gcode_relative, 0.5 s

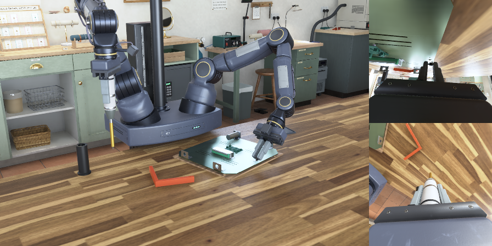R 404 -402 311, 0 0 -100, 73 -69 0, 35. L 513 106 39, 16 -72 -67, 98 21 0, 13. Base. Camera 1546 -836 614, -81 50 -31, 53 85 -2

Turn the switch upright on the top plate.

T1 G91 G1 X0.0 Y0.0 Z0.0 A0.0 B0.0 C0.0 S0.0
T2 G91 G1 X-0.6 Y-0.6 Z-4.4 A0.0 B0.0 C0.0 S9.6
